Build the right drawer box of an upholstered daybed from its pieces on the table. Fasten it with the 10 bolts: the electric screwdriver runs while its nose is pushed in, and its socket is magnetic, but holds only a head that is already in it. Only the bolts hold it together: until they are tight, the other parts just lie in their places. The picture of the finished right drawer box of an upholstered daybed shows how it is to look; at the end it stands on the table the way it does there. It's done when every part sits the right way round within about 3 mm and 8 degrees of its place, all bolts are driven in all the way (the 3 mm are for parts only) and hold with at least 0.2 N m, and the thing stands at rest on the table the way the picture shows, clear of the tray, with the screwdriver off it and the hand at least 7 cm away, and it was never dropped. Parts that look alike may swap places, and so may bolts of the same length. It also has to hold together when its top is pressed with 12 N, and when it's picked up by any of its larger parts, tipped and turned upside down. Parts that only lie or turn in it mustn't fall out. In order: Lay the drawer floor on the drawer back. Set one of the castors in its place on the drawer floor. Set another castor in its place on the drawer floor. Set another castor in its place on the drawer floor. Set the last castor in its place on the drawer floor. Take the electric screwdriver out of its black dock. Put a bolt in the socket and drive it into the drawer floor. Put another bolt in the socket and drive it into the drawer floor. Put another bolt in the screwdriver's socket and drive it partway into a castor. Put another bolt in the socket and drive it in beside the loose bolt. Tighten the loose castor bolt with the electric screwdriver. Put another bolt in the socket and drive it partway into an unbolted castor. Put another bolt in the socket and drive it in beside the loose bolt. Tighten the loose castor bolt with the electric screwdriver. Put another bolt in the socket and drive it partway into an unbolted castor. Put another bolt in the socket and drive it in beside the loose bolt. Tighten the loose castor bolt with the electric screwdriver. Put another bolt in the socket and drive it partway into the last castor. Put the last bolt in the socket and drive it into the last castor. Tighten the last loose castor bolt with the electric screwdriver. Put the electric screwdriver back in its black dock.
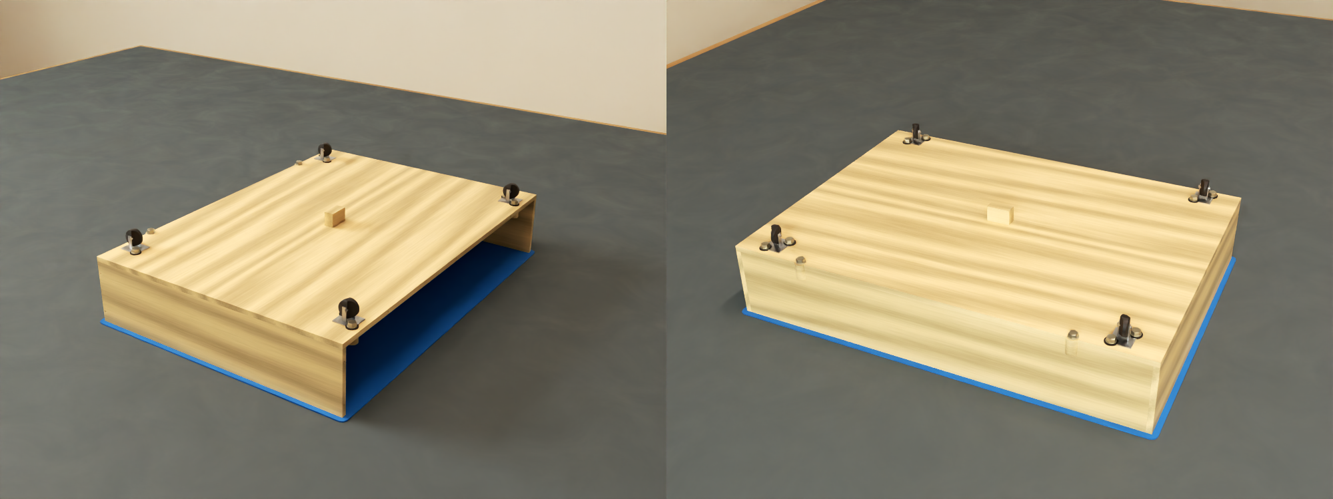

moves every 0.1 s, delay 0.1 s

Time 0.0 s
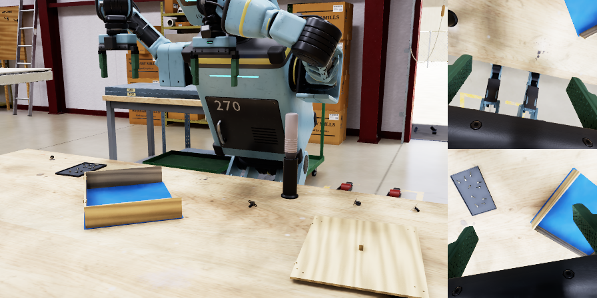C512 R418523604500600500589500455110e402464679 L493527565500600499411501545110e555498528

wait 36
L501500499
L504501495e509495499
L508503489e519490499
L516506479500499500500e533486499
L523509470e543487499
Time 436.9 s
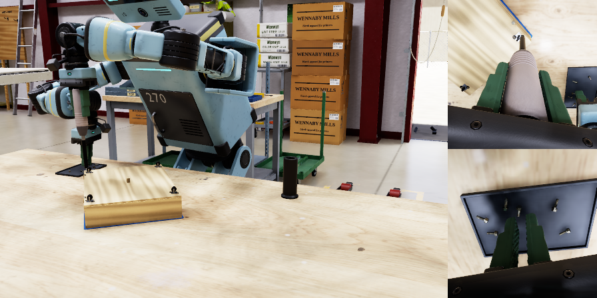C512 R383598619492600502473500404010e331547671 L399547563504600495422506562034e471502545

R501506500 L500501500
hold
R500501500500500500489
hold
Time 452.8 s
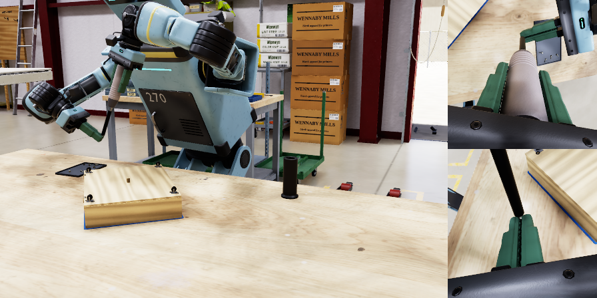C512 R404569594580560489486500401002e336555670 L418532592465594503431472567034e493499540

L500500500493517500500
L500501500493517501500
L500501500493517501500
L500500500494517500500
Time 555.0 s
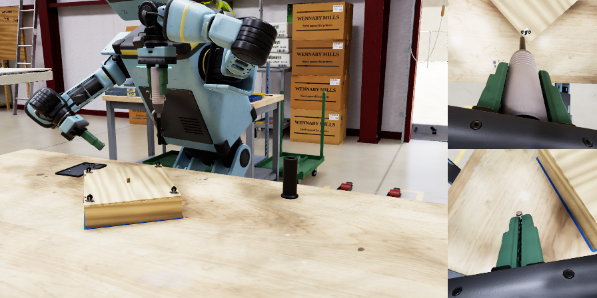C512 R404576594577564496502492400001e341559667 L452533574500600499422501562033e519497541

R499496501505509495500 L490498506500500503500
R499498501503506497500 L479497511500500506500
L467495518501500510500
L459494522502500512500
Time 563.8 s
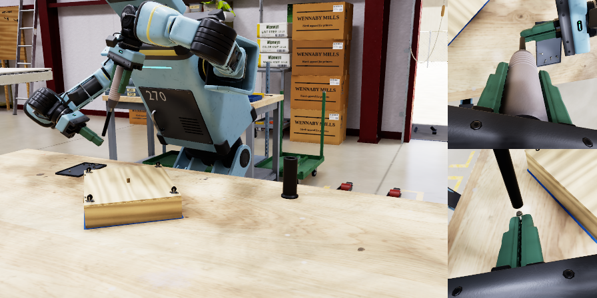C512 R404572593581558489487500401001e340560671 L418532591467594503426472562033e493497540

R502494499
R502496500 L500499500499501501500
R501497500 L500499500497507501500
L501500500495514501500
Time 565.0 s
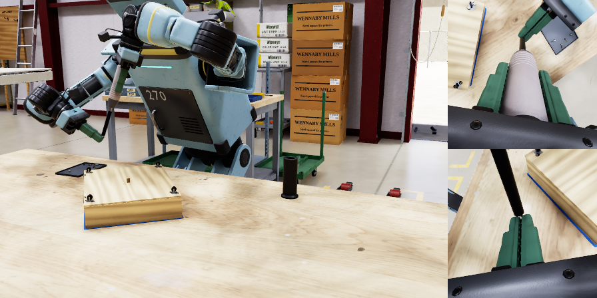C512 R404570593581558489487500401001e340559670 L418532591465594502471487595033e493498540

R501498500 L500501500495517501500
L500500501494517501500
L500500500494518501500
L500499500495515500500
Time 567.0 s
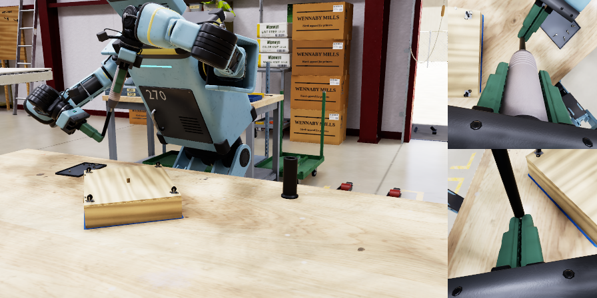C512 R404570593581558489487500401001e340559670 L418532591465594504483490598033e494500540

R500498500 L501498500498505500500
R501498500 L501499500498506500500
hold
hold
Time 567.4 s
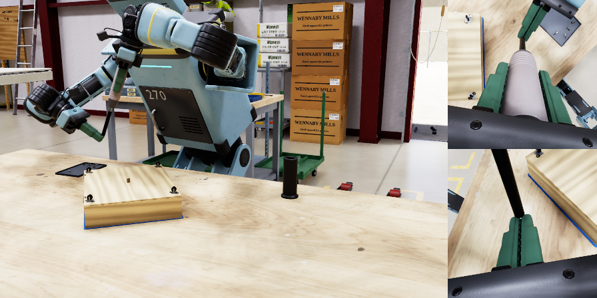C512 R404569593581558489487500401001e340559670 L418532591465593504490492599033e494500540

hold
hold
hold
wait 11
R500500501500500500514
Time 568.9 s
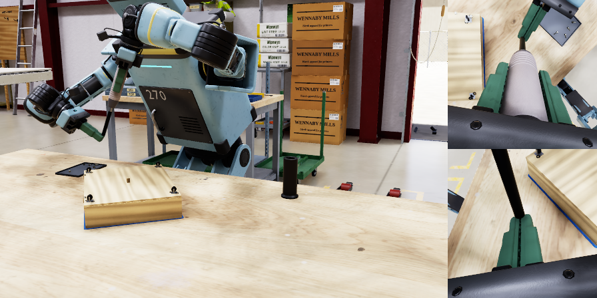C512 R405569593581558489487500401001e340558670 L418532591465593504490492599033e494500540

R500500501500500500511
hold
hold
R498501500 L501497500
R493503502499498501500 L506494499500499500500
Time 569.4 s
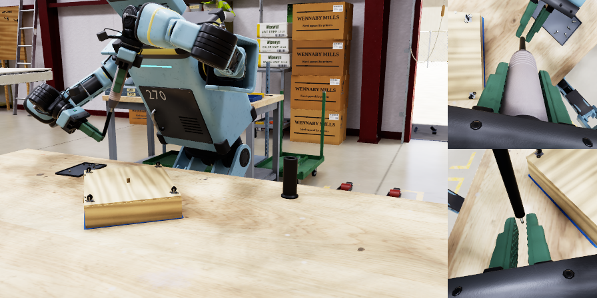C512 R405569593581558489487500401011e340558670 L418532591465594504490492599033e494500540

R490505504497495501489 L512493497500497499500
R492505506494491502500 L518496493501491496500
R495505507492487503500 L522500488502486494500
R497505507491485504500 L524503486503484494500
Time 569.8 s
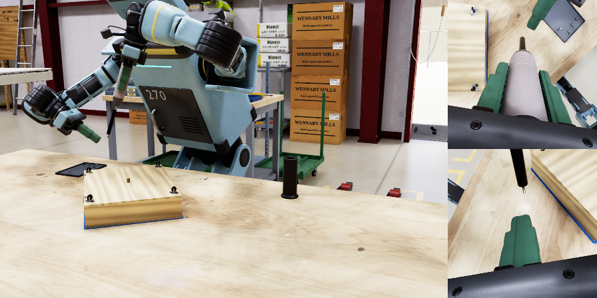C512 R401571595581559492494495400000e339558671 L423530589468595502483492598033e497498539

R499505507491484504500 L525504486503484494500
R499505508491484504500 L525504487503484493500e523498501
R498505508491485504500e500499495 L525505487503484493500
R498504508491485504500 L524505487503484494500
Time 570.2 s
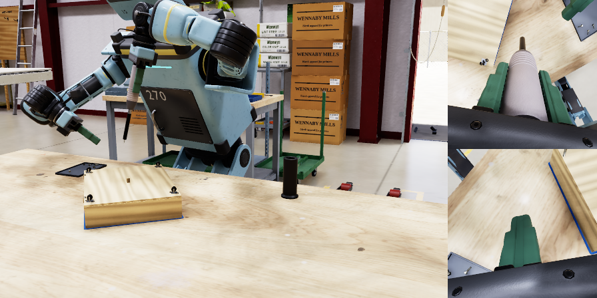C512 R400573598577563503519481404000e339559669 L434533583477597500458491590033e507498539

R498502506491485504500 L523504487502484494500
R499508508492485504500 L525507487503484493500
R497505507491485504500 L524505487503484493500
R497504507491485504500 L524508487503484493500
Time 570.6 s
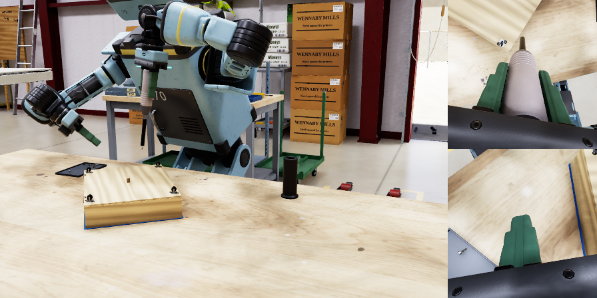C512 R399576602572569511542470414000e340557667 L445535577487599499437492577033e517499540

R497504507491485504500 L520511488502486494500
R498505506491485504500 L512512492501492497500
R498505507491485504500 L504510497500497499500
R498505507491485504500 L501505500
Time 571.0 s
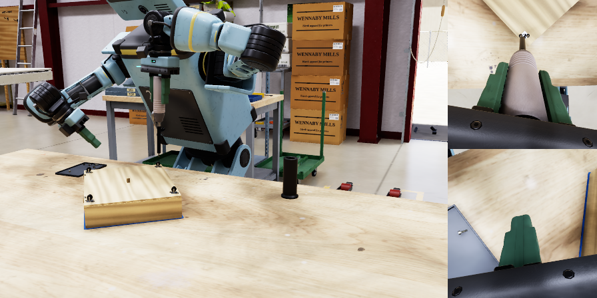C512 R398578605564575517562462431000e340556666 L453540572495600501422495563033e525502541

R497505506491485503500
R497504506491485503500
R497504506491485504500
R497505505491485504500e494490500
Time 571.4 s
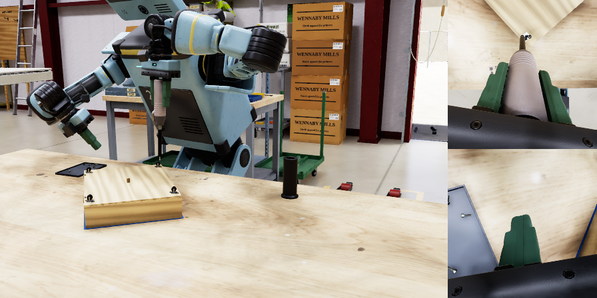C512 R397580608556581520578458453000e339556666 L453542572495600501422496562033e525503541

R498505506491485504500e491486500
R497504506491485504500
R497504506491485504500 L500499500
R497504505491485504500
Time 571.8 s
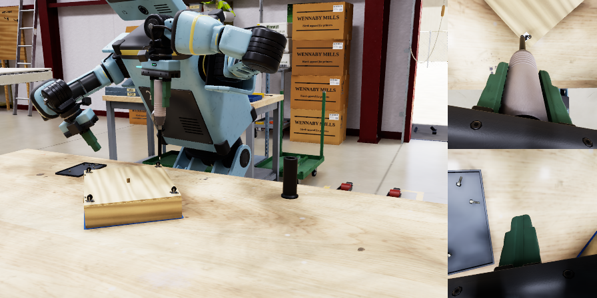C512 R395582610546587520588458479000e337552666 L453542572495600501422496562033e525503541

R497505505491485504500
R497504505491485504500
R497504505491485503500
R498504505491485503500
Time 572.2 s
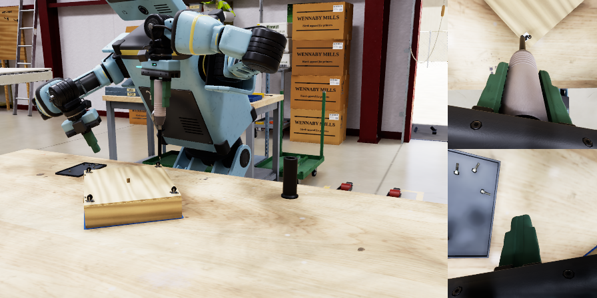C512 R394584612536592517593463506000e336551667 L453542572495600501422496562033e525503541

R498505505491485504500
R498504505491485504500
R498504505491485504500
R498504505491485504500
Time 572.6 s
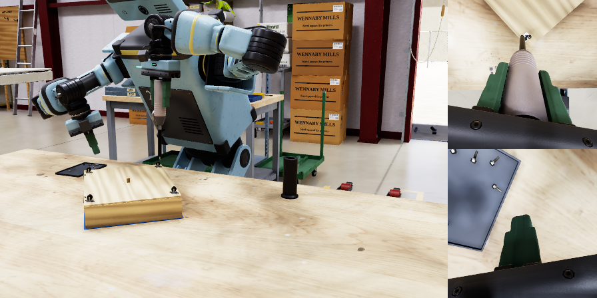C512 R393586614527596511590471532000e335551669 L453542572495600501422496562033e525503541

R498504505491485504500
R498504505491485504500
R498504505491485503500
R498504505491485503500
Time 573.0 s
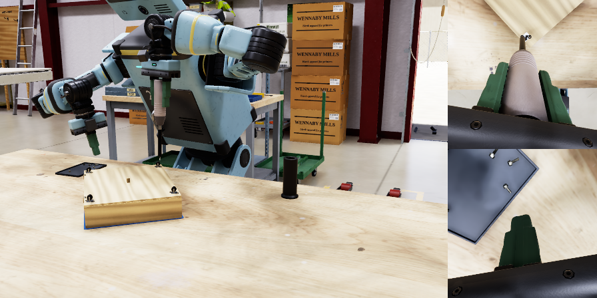C512 R392588616520598503581482556000e333551673 L453542572495600501422496562033e525503541

R497505505491486504500
R498509504491486504500
R498513504493487503500
R499514503496492502500
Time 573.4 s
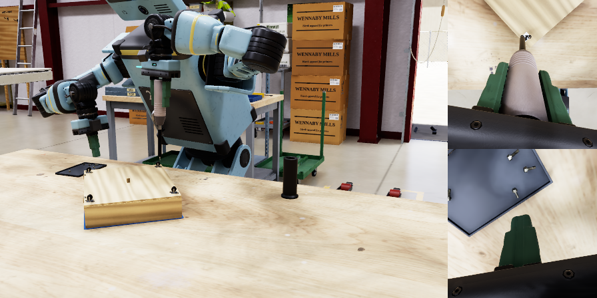C512 R391591618515599493567496574000e332551678 L453542572495600501422496562033e525503541

R499512501
R499507500
hold
R500500500
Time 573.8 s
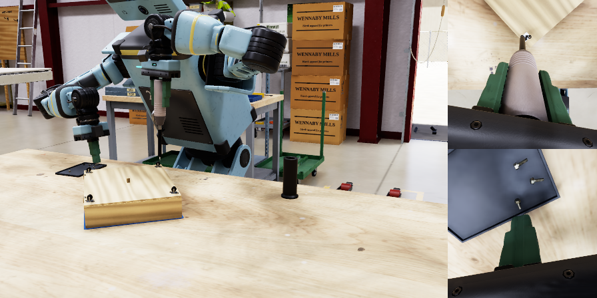C512 R390596619513599490561499579000e332552681 L453542572495600501422496562033e525503541

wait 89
L500500500
L500504501
R500501501 L501507502
R498505502e498498504 L501508502
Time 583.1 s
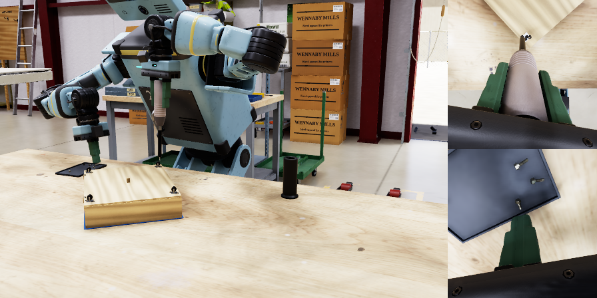C512 R390596619513599490561499579000e332552681 L453543572495600501422496562033e525503541

R497508503 L501508502
R497508503 L500505502
R496506504 L500502501
R494503504 L500501500
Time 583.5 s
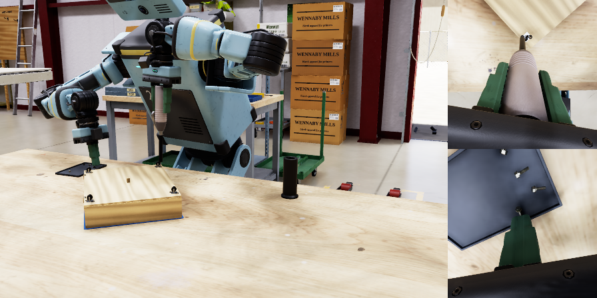C512 R389598620513599490561499579000e332552683 L454546573495600501422496562033e525505541

R493501505 L500501500
R495499503 L500501500
R498496501499500500514 L500501500
R501492499499500500510
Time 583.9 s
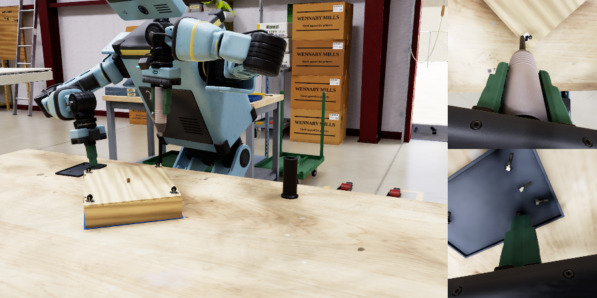C512 R387599622513599490562499579000e331552686 L454547573495600501422496562033e526505541

R502490498
R502493499
hold
hold
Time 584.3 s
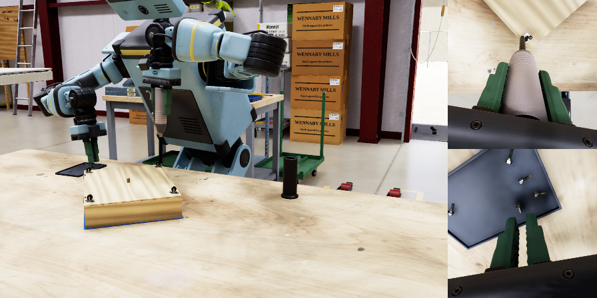C512 R387596621513599489561500579010e330551685 L454547573495600501422496562033e526505541

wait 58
L500500500
L500501500
L500501500
hold
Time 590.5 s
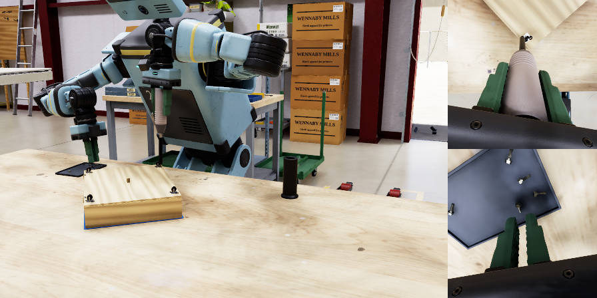C512 R387595621513599489562500579010e330551685 L454548573495600501422496562033e526506541

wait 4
L500501500
L501502500
hold
L500500500
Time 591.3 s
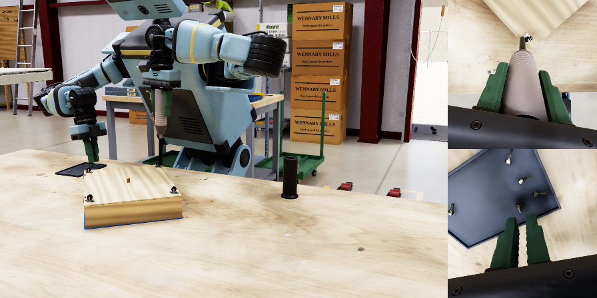C512 R387596621513599489562500579010e330551685 L454549573495600501422496562033e526506541

hold
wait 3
L500498500
L500497500
hold
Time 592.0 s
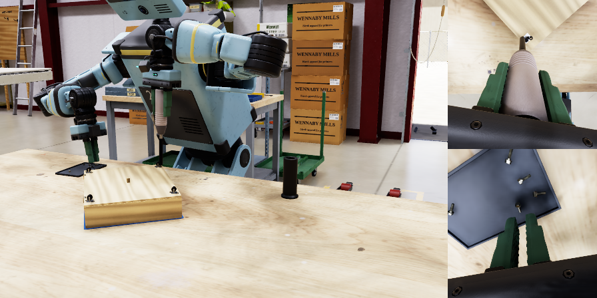C512 R387596621513599489562500579010e330551685 L454548573495600501422496562033e526506541

hold
L499500499
L499502499
hold
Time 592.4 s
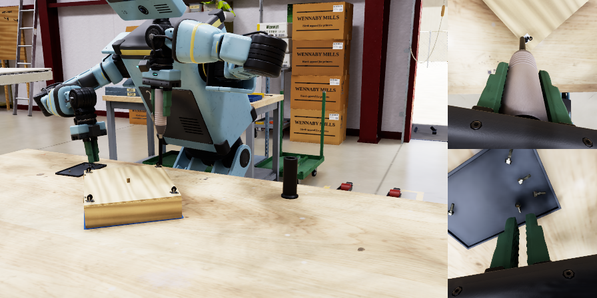C512 R387595621513599489562500579010e330551685 L453548573495600501422496562033e526506541

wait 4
L500499501
L500498501
L500497500
L500497500
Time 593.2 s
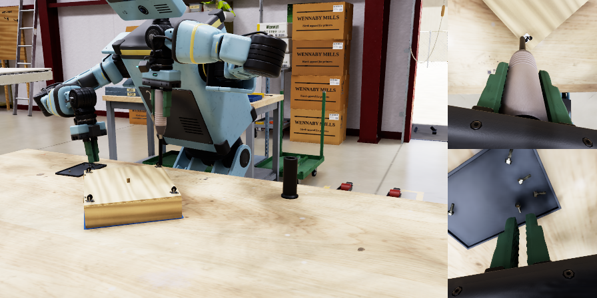C512 R387596621513599489562500579010e330551685 L454548573495600501422496562033e526506541

L500499501
L500501501
L499501500
hold
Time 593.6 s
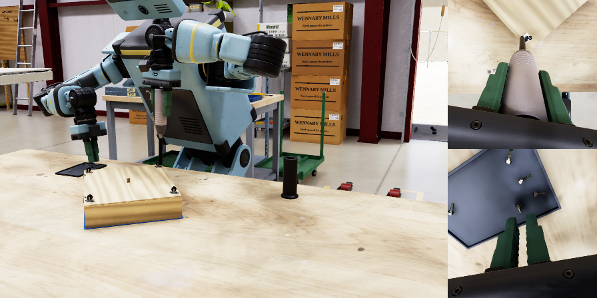C512 R387595621513599489562500579010e330551685 L454548573495600501422496562033e525506541

L500500500
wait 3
L500499500
L500498500
L500497500
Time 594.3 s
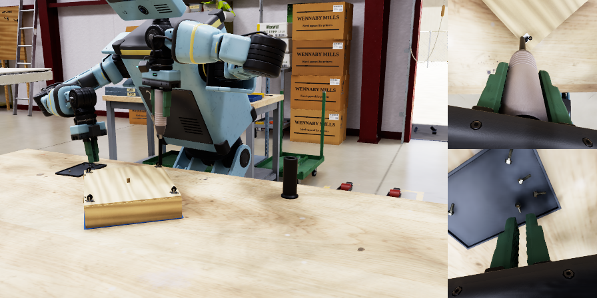C512 R387596621513599489562500579010e330551685 L453549573495600501422496562033e525506541

hold
L501499500
L501501500
L500502500
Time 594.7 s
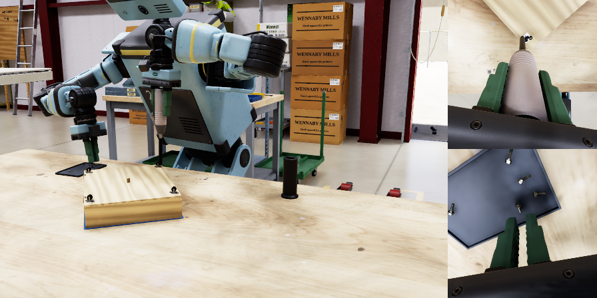C512 R387595621513599489562500579010e330551685 L454548573495600501422496562033e526506541

hold
hold
hold
L500500500501500500500
hold
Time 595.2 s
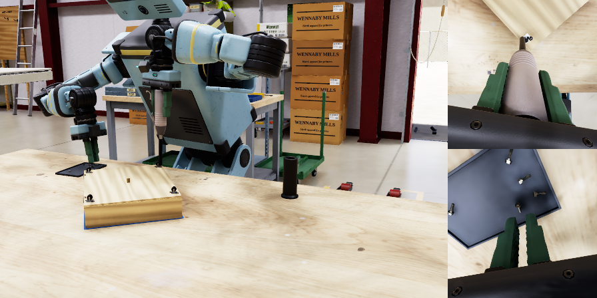C512 R387595621513599489562500579010e330551685 L454549573495600501422496562033e526506541

hold
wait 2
L499502501500500499500
L499503501
L499504501
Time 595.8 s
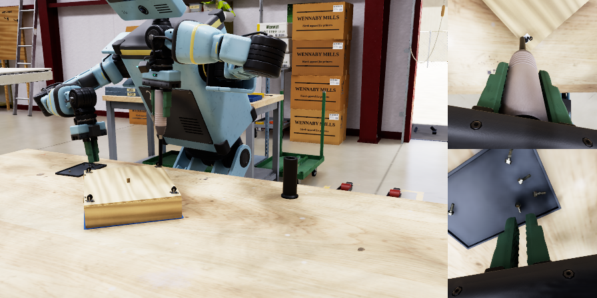C512 R387595621513599489562500579010e330551685 L453549573496600501422496562033e525506541

L500505500
hold
hold
hold
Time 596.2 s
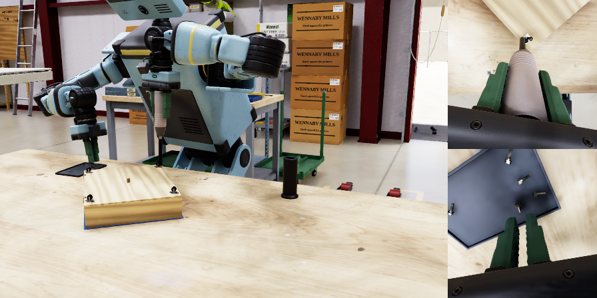C512 R387595621513599489562500579010e330551685 L453550573496600501422497562033e525507541

R500500499
hold
hold
hold
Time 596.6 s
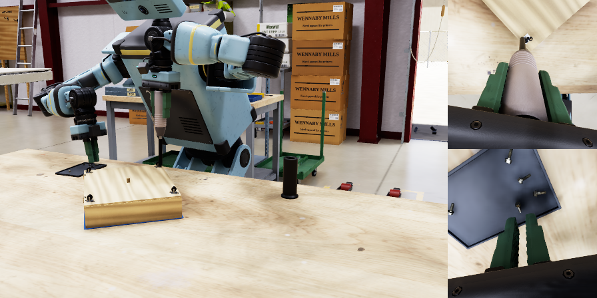C512 R387596621513599489562500579010e330551685 L453550573496600500422497562033e525507541

hold
hold
hold
hold
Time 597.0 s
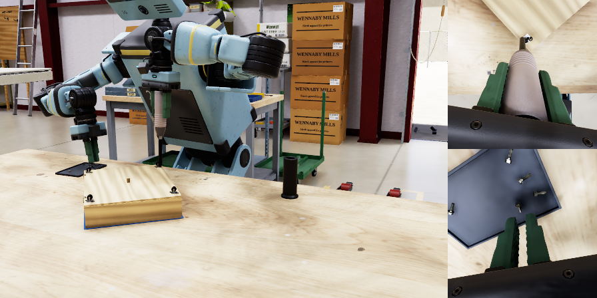C512 R387595621513599489562500579010e330551685 L453550573496600501422497562033e525507541

hold
hold
hold
hold
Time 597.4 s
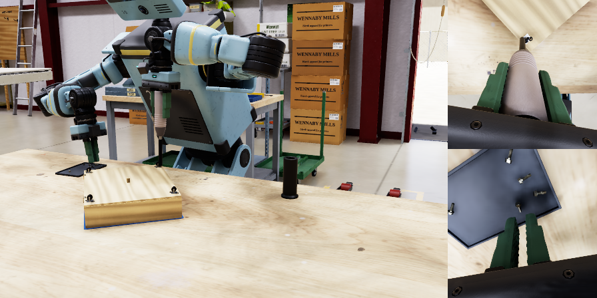C512 R387595621513599489562500579010e330551685 L453550573496600501422497562033e525507541

hold
hold
hold
hold
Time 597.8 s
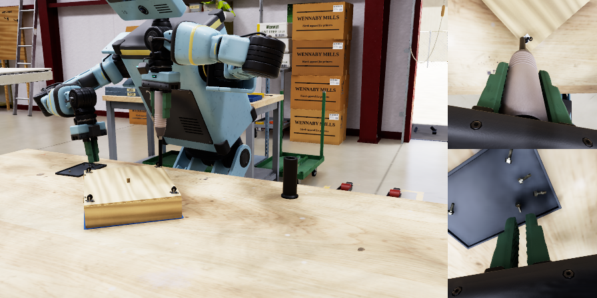C512 R387595621513599489562500579010e330551685 L453550573496600501422497562033e525507541

hold
hold
hold
hold
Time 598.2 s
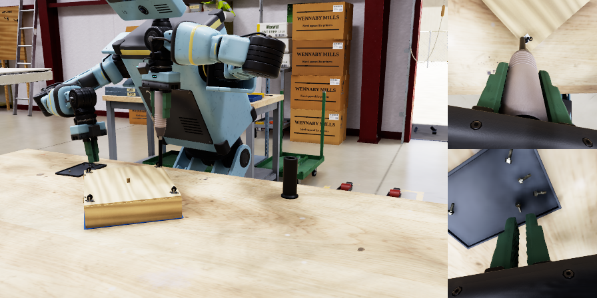C512 R387595621513599489562500579010e330551685 L453550573496600501422497562033e525507541

hold
L500500500
L500499500
hold
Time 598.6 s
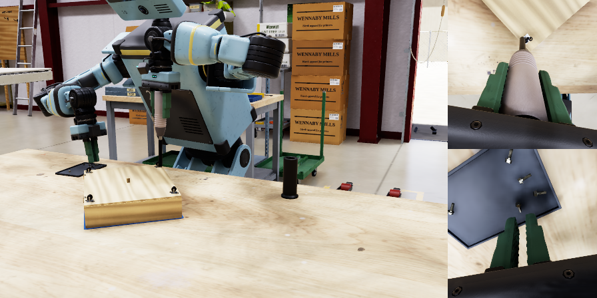C512 R387595621513599489562500579010e330551685 L453550573496600501422497562033e525507541

L500500500
hold
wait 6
R500498500501498500500 L501486500
R501495499500495500500 L503464498
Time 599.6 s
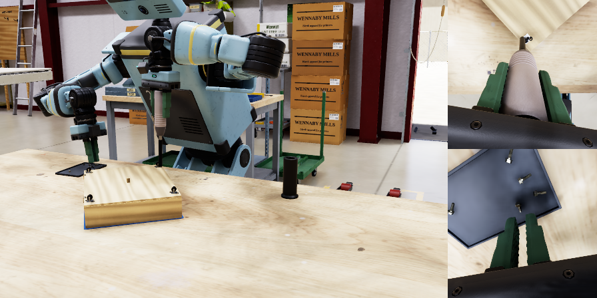C512 R387595621513599490561500579010e330551685 L453549573496600501422496562033e525507541

R502494499500491500500 L494458502500500502500
R503496499500488500500 L479470511500500505500e481482499
R502501499500490500500e500498496 L466483518500500508500
R501506500 L459488522501500510500e467490497
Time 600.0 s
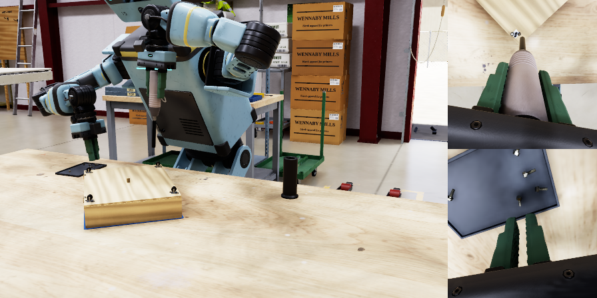C512 R388594620515599492549500587010e330550682 L448535576491600501422493562033e521500541

R500506499e502499503 L456489523501500512500
R501506501 L456492522501499512500e463496498
Re500496502 L457491521500499512500
L461498521501500510500e468498502
